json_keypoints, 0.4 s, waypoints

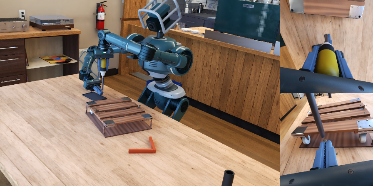R 420 -90 91, 1 96 -28, 100 -1 1, 2. L 419 -78 252, -1 -1 -100, 93 -38 -1, 35. Base. Camera 1506 1363 803, -65 -66 -36, -73 68 8
{"right": {"points": [418.9, -205.2, 124.0, 409.1, -89.8, 90.8, 431.0, -90.0, 90.9]}, "left": {"points": [419.8, -77.1, 372.2, 444.1, -88.4, 252.0, 393.0, -67.6, 252.3]}, "base": [0.0, 0.0, 0.000]}

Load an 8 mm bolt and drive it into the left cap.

{"right": {"points": [418.7, -205.2, 124.0, 409.9, -89.8, 90.7, 429.9, -90.0, 90.9]}, "left": {"points": [419.7, -77.7, 369.3, 427.7, -82.5, 249.2, 409.1, -74.9, 249.3]}, "base": [0.1, 0.0, 0.000]}
